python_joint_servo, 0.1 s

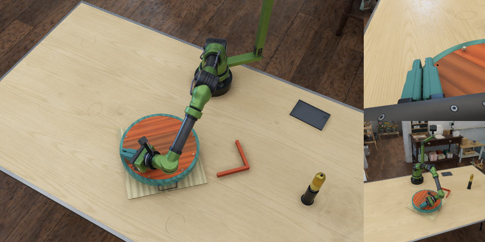R joints 25 62 -20 64 -75 90 -87, 312 -459 98, -64 -64 -42, -71 71 0, 6. Camera 1132 -463 1468, -54 15 -83, 28 96 -1
arm.servo_j([0.431, 1.087, -0.351, 1.120, -1.304, 1.577, -1.515])
arm.gripper.move(0.006)

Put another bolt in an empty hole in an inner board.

arm.servo_j([0.433, 1.089, -0.351, 1.120, -1.304, 1.575, -1.513])
arm.gripper.move(0.000)
